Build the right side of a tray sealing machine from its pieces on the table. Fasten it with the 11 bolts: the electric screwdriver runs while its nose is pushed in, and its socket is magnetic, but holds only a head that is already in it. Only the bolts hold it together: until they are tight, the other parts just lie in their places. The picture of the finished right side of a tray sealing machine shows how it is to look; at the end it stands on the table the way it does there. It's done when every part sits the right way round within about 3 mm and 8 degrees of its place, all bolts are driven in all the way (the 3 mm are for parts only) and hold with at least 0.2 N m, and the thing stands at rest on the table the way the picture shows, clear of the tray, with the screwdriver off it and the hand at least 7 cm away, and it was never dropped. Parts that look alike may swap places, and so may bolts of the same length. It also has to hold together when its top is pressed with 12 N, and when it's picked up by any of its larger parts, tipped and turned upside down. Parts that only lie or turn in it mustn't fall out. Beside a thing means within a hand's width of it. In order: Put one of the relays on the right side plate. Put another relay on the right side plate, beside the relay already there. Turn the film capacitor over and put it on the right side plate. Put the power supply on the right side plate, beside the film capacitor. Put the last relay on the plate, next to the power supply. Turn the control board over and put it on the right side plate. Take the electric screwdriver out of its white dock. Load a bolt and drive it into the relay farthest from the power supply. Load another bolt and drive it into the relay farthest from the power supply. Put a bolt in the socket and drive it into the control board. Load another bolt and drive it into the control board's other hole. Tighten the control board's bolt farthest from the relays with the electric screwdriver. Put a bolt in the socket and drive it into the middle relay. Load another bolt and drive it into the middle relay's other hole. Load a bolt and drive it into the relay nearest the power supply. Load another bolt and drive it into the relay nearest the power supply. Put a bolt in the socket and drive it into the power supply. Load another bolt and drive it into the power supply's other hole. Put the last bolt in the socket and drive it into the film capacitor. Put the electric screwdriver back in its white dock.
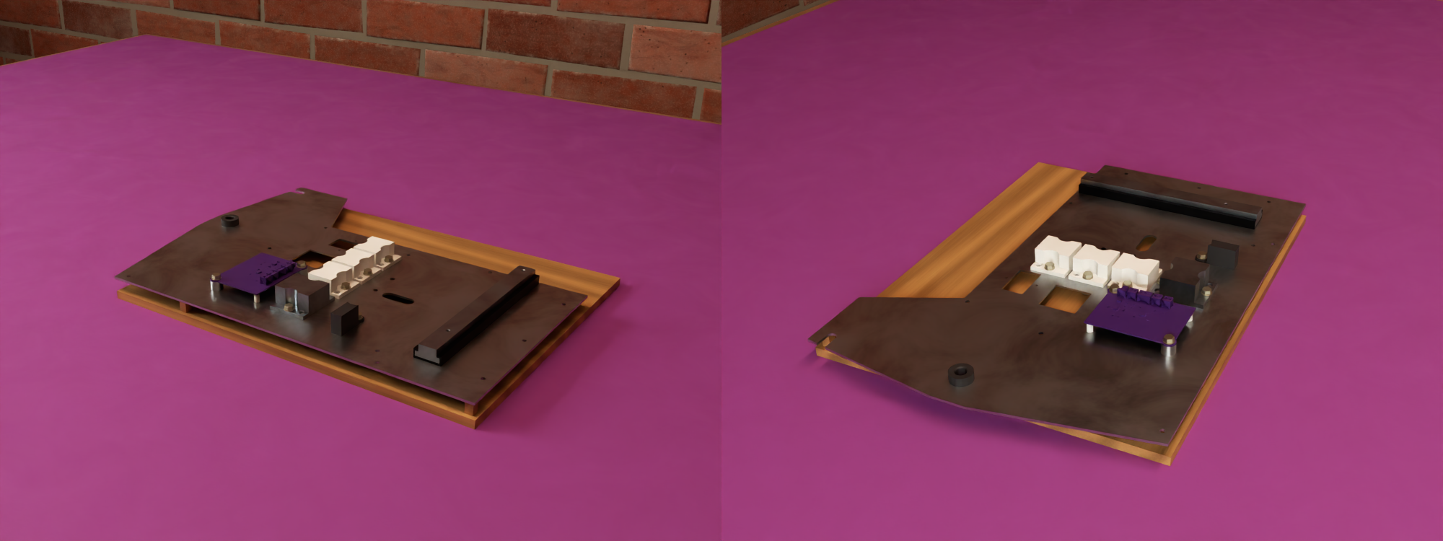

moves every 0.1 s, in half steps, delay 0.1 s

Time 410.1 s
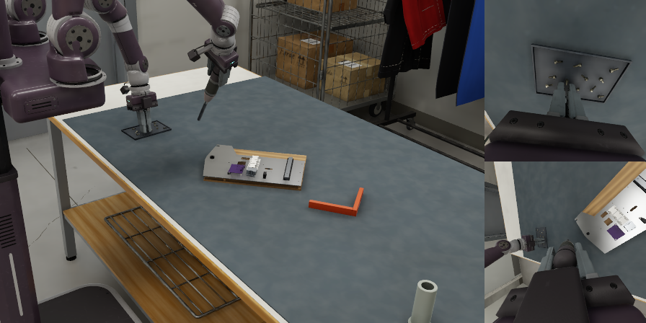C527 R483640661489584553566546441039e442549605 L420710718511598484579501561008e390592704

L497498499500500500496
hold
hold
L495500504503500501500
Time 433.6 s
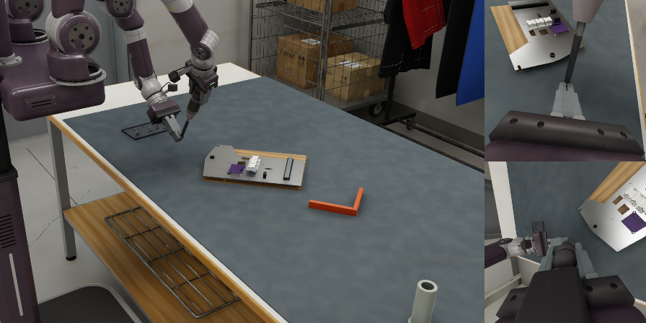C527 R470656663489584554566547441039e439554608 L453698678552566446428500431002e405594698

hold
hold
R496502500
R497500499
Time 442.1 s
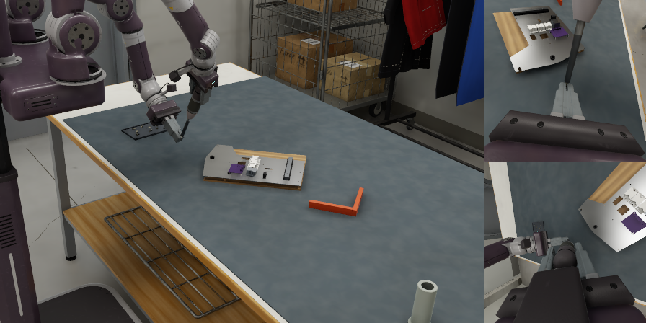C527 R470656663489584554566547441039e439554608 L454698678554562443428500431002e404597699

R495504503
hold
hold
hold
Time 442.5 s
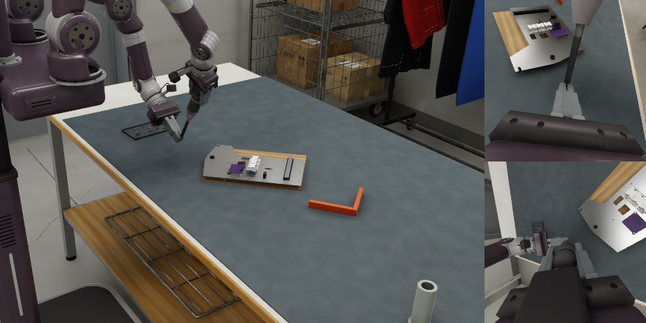C527 R470656664489584554566547441039e439555608 L454698678554562443428500431001e404597699

R497500499
R497498499
R497494499
hold
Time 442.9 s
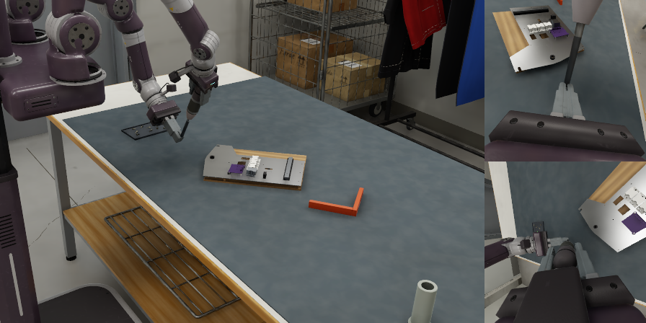C527 R470656664489584554566547441039e439555608 L454698678554561443427500431002e404597699

hold
hold
R497498499
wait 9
R496500500
R495504503
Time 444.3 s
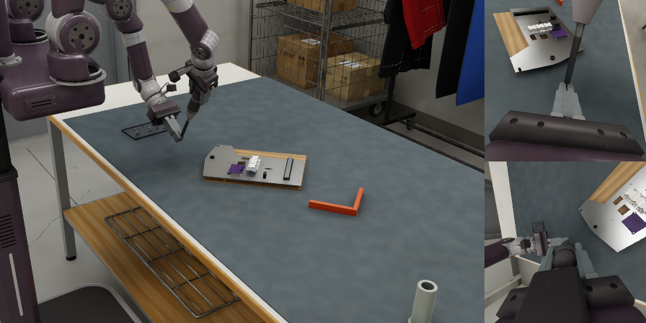C527 R470656664489584554566547441039e439554608 L454698678554561443427500431002e404597699

R495506503
R494504501
R494504501
hold
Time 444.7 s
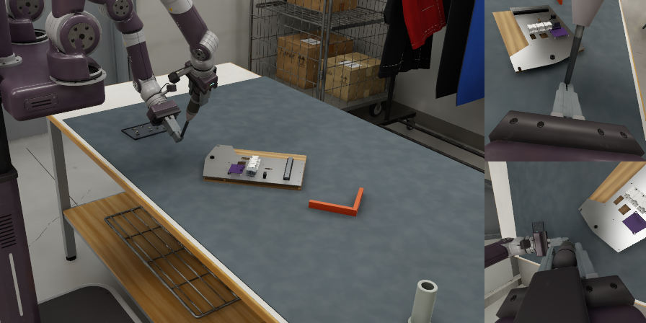C527 R469657664489584554566547441039e439555608 L454698678554562443427500431001e404597699

R496500500
hold
R497498499
R499494498
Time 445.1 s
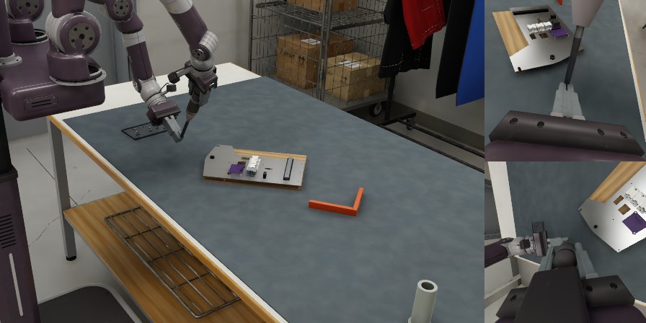C527 R469657664489584554566546441039e439555608 L454698678554562443427500431002e404597699

R499494498
hold
hold
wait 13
L499498498499500498514
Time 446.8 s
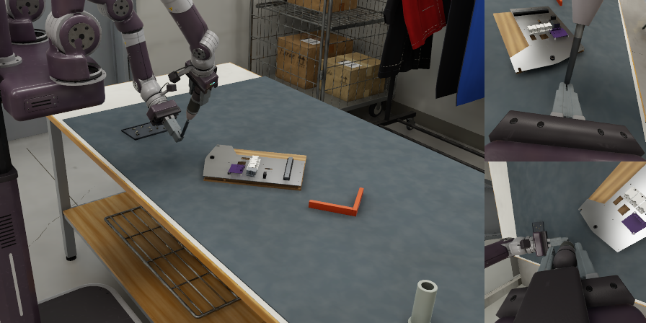C527 R470656664489584554566547441039e439555608 L454698678554561443427500431002e404597699

L499498498499500498510
hold
hold
L496498500500500500508
L487490510
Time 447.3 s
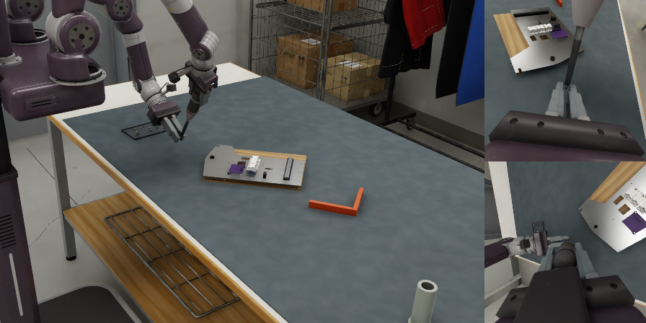C527 R470656664489584554566547441039e439555608 L454698678555561442427500431012e404597699

R502494499 L477484522503502501512
R514488496 L468484530513508499500
R527484492 L465488534524516495500
R544482491497502497500 L467496537537526494500
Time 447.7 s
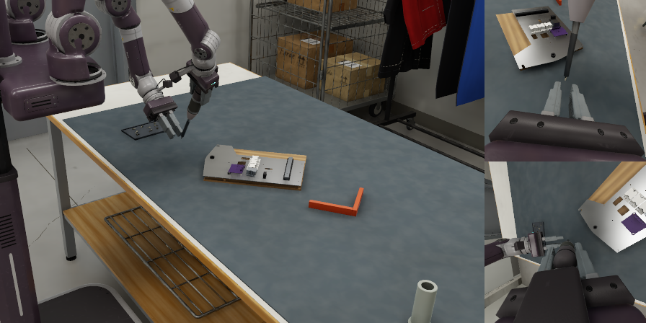C527 R471656663489583554566547441039e440555608 L450695682553563444426503433024e401593702

R560482492490506493500 L467502537545532497500
R572486493486510489500 L465502538547536498500
R574492494483512486500 L465502538547538498500
R575494496480512485500 L464502536544540500500
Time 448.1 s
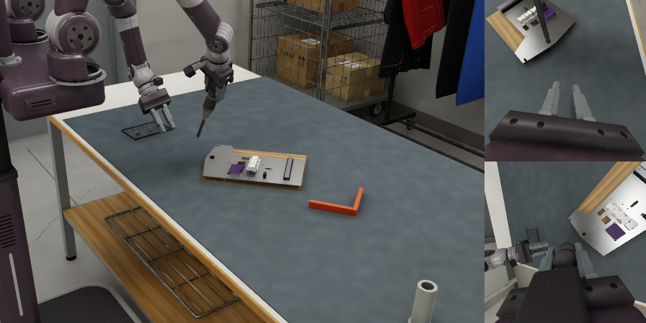C527 R486653662496588547565537434039e447553610 L441695691543579456412525459024e398584702

R578496497480512485500 L463502535543542502500
R579496499482514484500 L464502536542544505500
R579496499482514484500 L464502536541546508500
R579494499481514482500 L464502536539546508500
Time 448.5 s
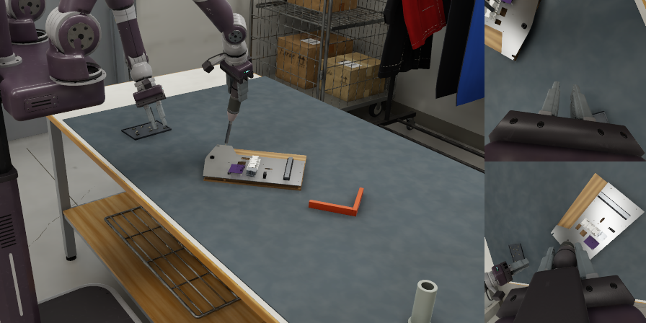C527 R501653661508594534563522425039e452554614 L435696698532589469405532493024e397579701

R576494498483514482500 L462500537537546509500
R562504500486510484500 L460500538536548512500
R544514500491508489500 L460500538533548515500
R524518500495504494500 L463502539530546517500
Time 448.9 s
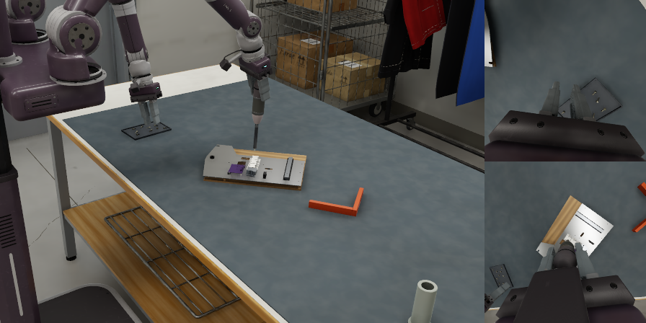C527 R517654661521596519557504418039e457558619 L427697707518597486408522534024e398575700

R506516499 L464508536527542516500
L467524533521532512500
R496498500 L468536526512520508500
L474536516506510504500
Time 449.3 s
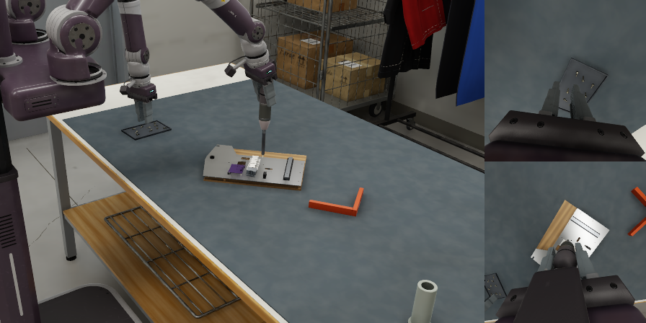C527 R521658661524596517555501417039e459562620 L419701716505600502423502564024e404576706

L484526508503504503500
L490512502
hold
hold
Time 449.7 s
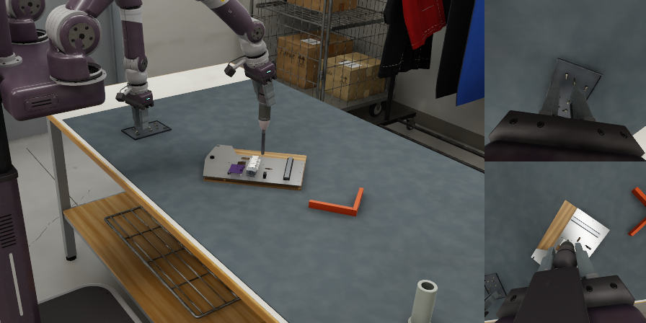C527 R521658661524596517555501417039e459562620 L416705718503600503425500566024e405579708

hold
hold
R497496499
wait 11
R491498504
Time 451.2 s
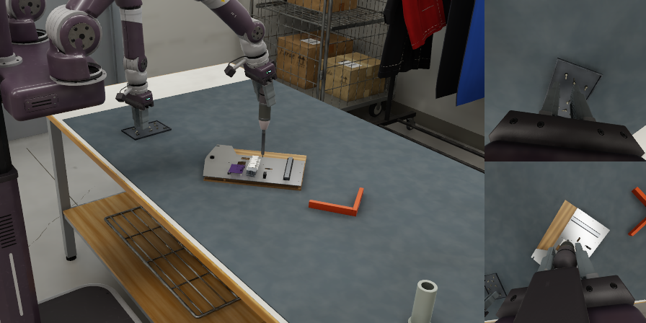C527 R521658661524596517555501417039e459563620 L416705718503600504425500566024e405579708

R484502509
R486506508
R491510504
R496506500
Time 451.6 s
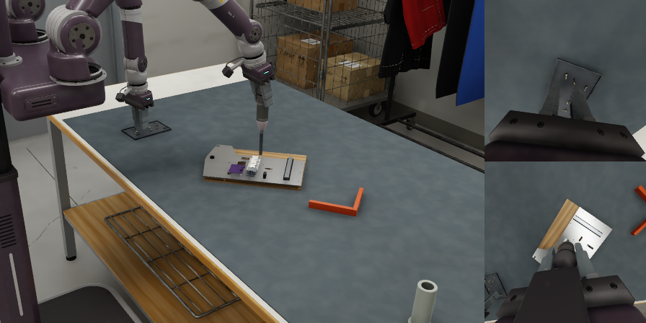C527 R519659663524596517555501417039e458563621 L416705718503600504425500566024e405579708

R497500499
hold
R497496499499500498500
hold
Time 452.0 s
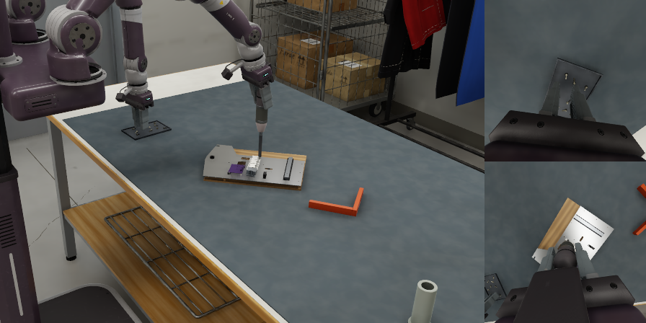C527 R519661663524596517555501417039e459564622 L416705718503600504425500566024e405579708

hold
hold
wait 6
R497496499
R496500500
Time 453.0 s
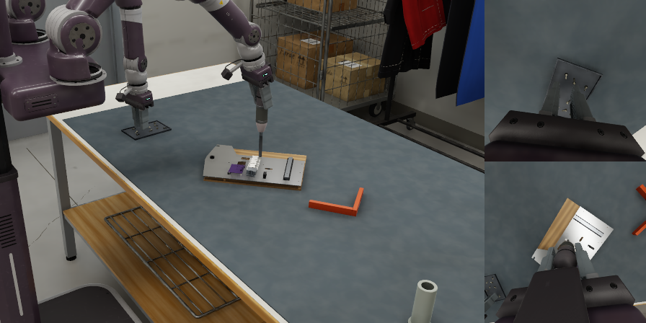C527 R519661663525596516555500417039e458564622 L416705718503600504425500566024e405579708

R494504501
R496504500
hold
R497502497
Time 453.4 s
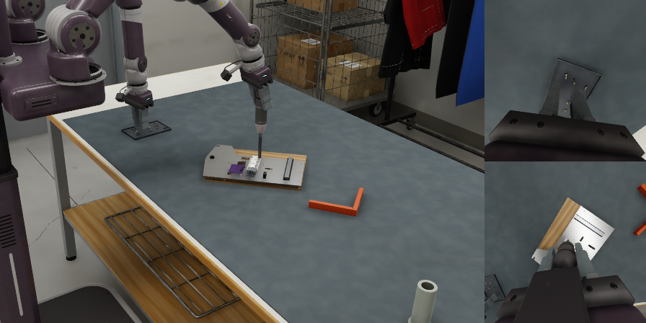C527 R518662663525596516555500417039e458565622 L416705718503600504425500566024e405579708

hold
hold
R499502498
hold
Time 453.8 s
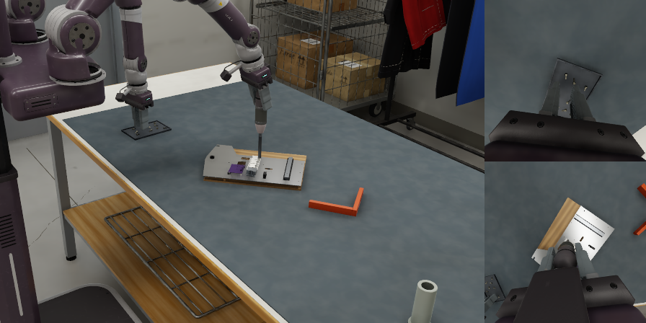C527 R518662663525595516555500417039e458565622 L416705718503600504425500566024e405579708

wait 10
R499500498
R499498498
R502498499
hold
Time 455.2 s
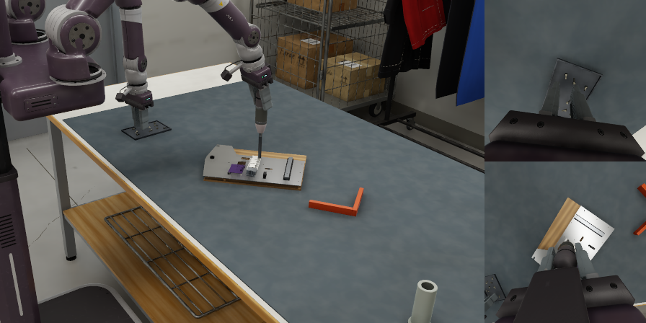C527 R518662663524596516555500417039e459565622 L416705718503600504425500566024e405579708

R500498500
R497496499
hold
R497496499
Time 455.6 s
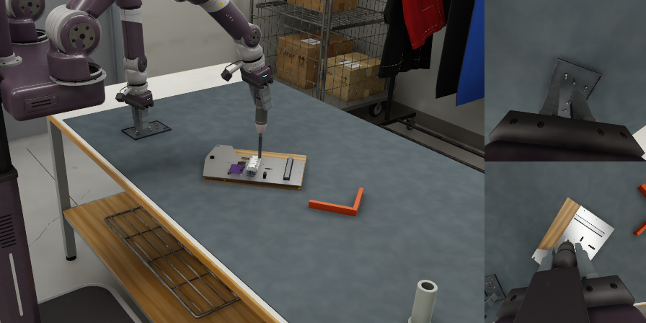C527 R518662663524596516555500417039e459565622 L416705718503600504425500566024e405579708

R497496497
hold
R498496496
hold
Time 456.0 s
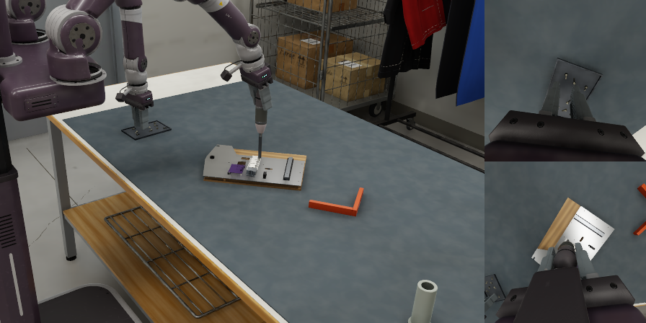C527 R518662663525595517555500417039e458564622 L416705718503600504425500566024e405579708

R501498497
R502498499
R500498500
hold
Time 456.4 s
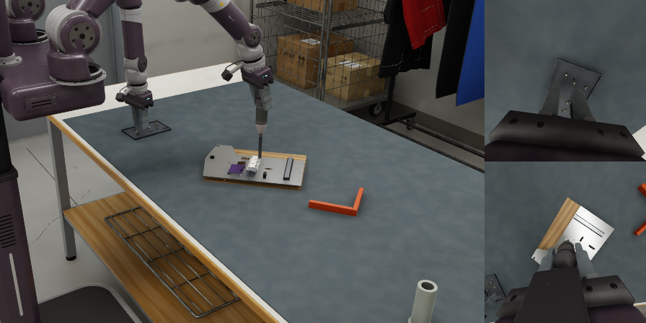C527 R519662663524596516555500417039e459565622 L416705718503600504425500566024e405579708

R498496501
hold
hold
R497498497
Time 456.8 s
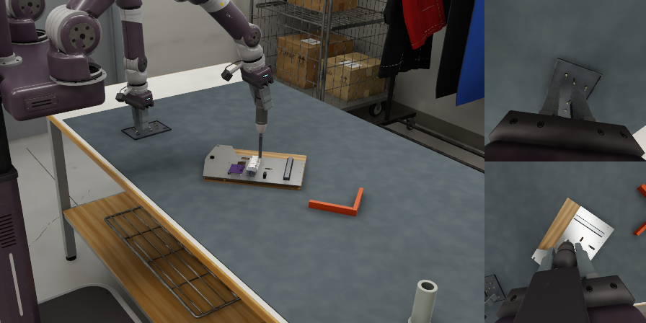C527 R519662663524596516555500417039e459565622 L416705718503600504425500566024e405579708

hold
hold
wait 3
R497496499
Re512490508
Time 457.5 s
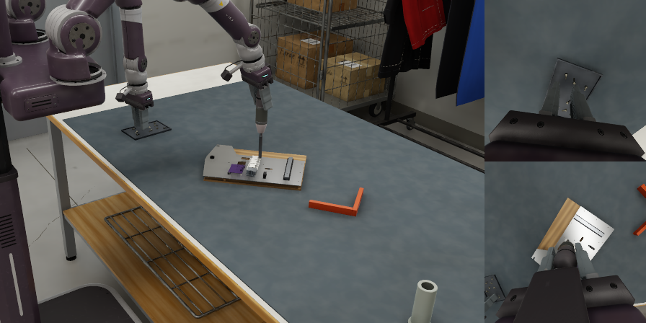C527 R518662663525595516555500417039e458565622 L416705718503600504425500566024e405579708

hold
hold
L497500497
hold
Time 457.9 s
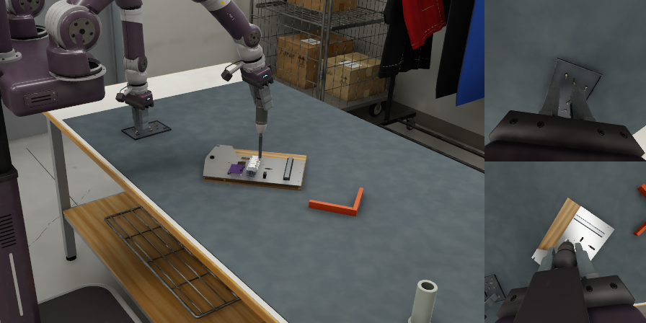C527 R518662663524596516555500417039e460563623 L416706718503600504425500566024e405579708

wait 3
R499496498
hold
R499498498
R500500500
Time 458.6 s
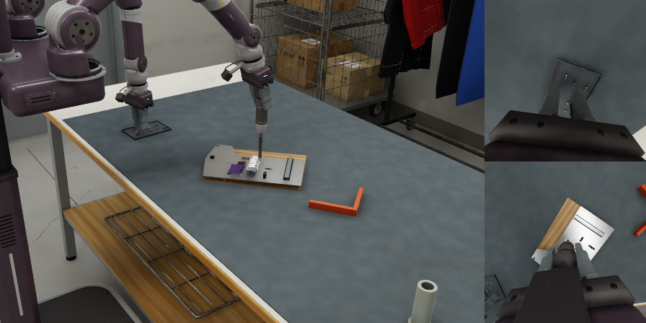C527 R519662663524596516555500417039e460563623 L416705718503600504425500566024e405579708

hold
R499502498
hold
R499502498
hold
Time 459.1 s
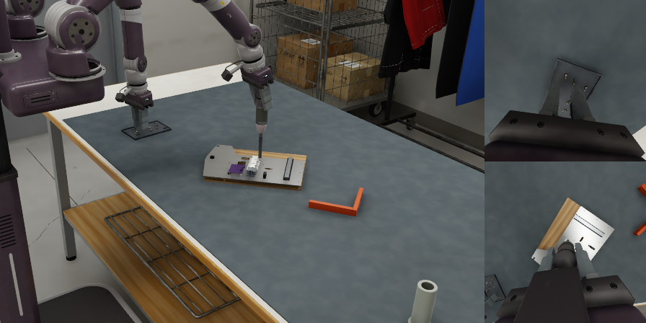C527 R519662663524596516555500417039e460563623 L416705718503600504425500566024e405579708

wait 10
R500498500
hold
R502498499
hold
R500496500
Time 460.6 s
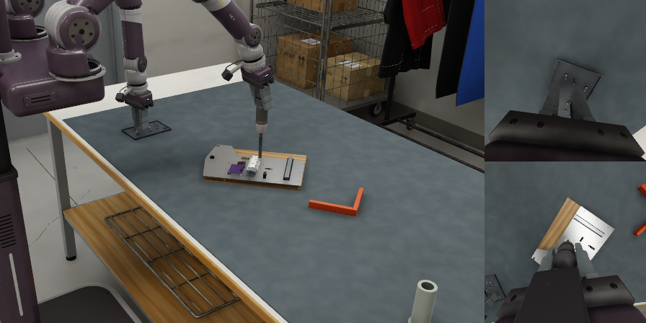C527 R519662664524596516555500417039e460563623 L416705718503600504425500566024e405579708

R498496501
R496496500
hold
R496496495
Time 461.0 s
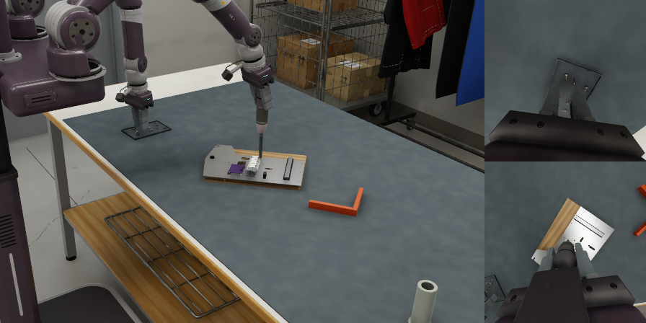C527 R519662664525596516555500417039e460563623 L416705718503600504425500566024e405579708

R497496495
R500496496
R501498497
R502498499
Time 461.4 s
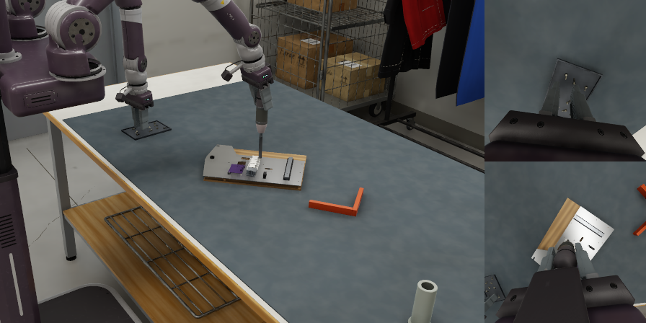C527 R519662663525596516555500417039e460563623 L416705718503600504425500566024e405579708

R501498502
hold
R499498503
R498496501
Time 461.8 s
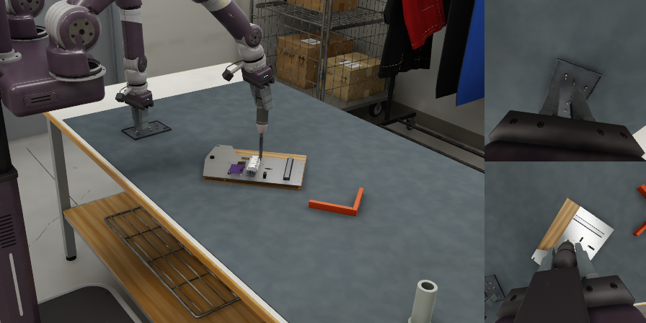C527 R519662663524596516555500417039e460564623 L416705718503600504425500566024e405579708

R496496500
hold
R497498497
hold
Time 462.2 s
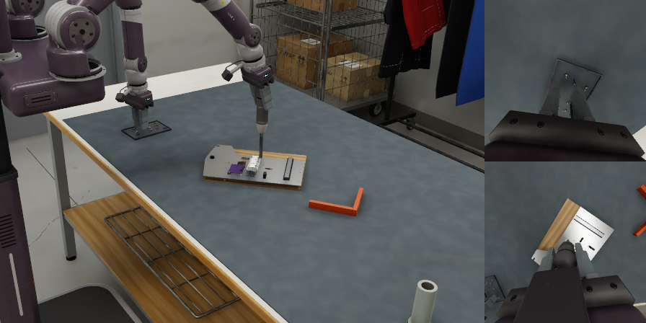C527 R519662664525596516555500417039e460563623 L416705718503600504425500566024e405579708

hold
hold
R499496498
hold
